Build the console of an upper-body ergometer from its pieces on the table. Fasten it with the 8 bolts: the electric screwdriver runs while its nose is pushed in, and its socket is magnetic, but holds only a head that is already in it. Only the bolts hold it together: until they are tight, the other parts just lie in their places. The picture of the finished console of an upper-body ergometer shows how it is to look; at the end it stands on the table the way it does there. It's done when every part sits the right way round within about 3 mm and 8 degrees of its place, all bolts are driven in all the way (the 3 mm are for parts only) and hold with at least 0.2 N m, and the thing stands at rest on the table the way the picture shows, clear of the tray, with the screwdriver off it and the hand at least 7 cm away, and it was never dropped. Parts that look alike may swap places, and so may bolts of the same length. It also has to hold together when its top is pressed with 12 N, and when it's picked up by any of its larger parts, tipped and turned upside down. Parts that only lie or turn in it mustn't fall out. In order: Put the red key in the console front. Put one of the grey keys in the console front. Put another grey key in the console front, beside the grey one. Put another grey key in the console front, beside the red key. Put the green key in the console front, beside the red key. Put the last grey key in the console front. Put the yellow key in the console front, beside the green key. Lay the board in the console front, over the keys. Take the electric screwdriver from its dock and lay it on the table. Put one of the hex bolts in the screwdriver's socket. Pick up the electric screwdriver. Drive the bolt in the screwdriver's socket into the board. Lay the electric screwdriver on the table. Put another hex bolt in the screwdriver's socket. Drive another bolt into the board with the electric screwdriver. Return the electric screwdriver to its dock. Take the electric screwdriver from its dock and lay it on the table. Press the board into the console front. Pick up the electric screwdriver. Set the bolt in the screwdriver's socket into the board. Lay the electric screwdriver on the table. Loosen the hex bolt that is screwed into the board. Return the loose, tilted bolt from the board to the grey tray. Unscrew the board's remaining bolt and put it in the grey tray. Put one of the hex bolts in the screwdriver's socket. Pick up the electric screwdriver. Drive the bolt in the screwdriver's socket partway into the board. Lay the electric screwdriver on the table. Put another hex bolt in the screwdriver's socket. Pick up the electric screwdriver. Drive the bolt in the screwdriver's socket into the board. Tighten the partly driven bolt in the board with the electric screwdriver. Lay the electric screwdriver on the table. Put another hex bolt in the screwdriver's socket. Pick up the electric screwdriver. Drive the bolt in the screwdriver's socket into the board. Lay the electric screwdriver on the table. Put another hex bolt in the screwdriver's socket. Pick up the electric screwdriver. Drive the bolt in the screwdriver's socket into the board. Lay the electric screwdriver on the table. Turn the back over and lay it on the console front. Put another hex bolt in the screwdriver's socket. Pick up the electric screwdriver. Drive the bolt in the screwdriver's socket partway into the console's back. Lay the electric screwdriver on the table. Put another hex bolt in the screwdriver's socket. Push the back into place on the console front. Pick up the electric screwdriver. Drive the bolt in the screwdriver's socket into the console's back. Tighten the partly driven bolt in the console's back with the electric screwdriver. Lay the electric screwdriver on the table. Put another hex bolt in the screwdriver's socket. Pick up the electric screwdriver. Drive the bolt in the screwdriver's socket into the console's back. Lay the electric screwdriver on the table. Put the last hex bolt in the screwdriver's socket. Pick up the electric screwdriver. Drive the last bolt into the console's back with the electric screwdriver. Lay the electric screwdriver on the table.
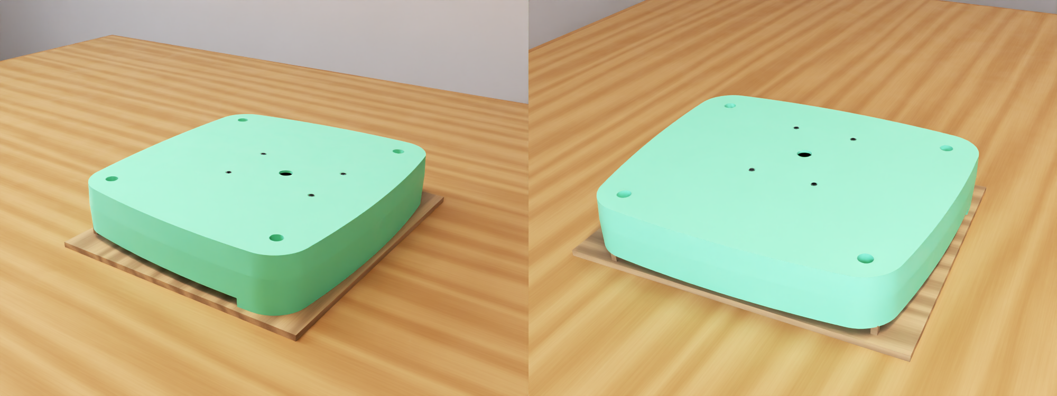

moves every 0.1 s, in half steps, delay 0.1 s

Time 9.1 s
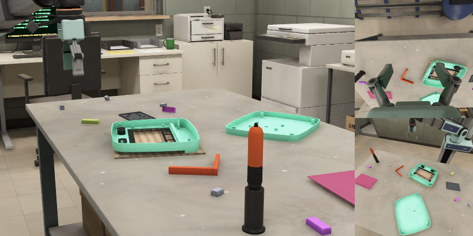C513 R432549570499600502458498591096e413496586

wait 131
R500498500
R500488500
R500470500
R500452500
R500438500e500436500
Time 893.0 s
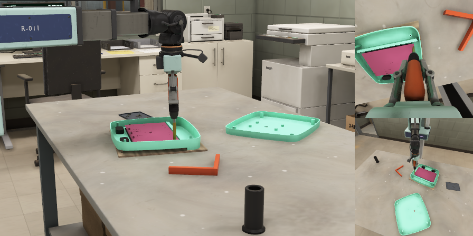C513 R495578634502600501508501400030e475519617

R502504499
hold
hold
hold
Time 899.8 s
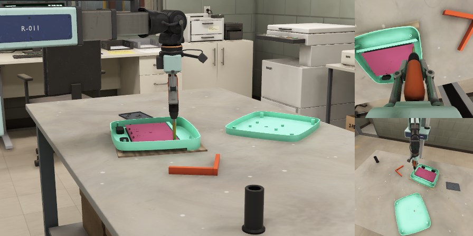C513 R495578634502600501508501400030e475519617

hold
hold
hold
hold
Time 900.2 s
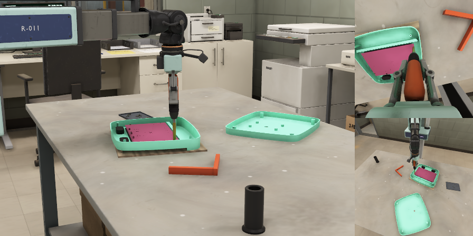C513 R495578634502600501508501400030e475519617

hold
hold
hold
hold
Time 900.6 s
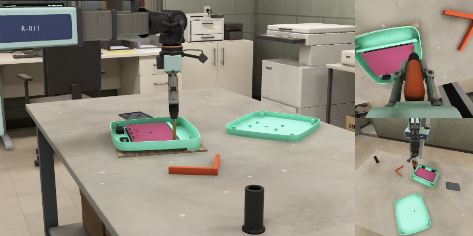C513 R495578634502600501508501400030e475519617

hold
hold
hold
hold
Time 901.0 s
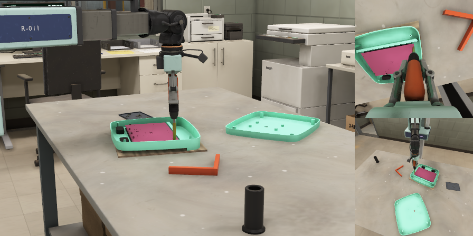C513 R495578634502600501508501400030e475519617

hold
hold
hold
hold
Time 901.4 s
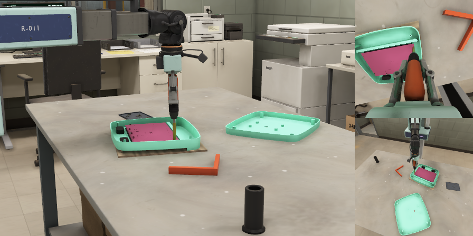C513 R495578634502600501508501400030e475519617

hold
hold
hold
hold
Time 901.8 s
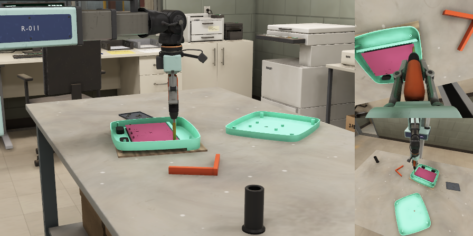C513 R495578634502600501508501400030e474519617

hold
hold
R502502499502500506500
R504502499504500505500
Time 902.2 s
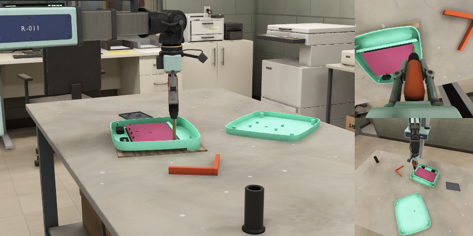C513 R495578634502600501508501400030e475519617

R503502497506500504500
R504502499506498504500
R504502499508498503500
R504502499508500505500
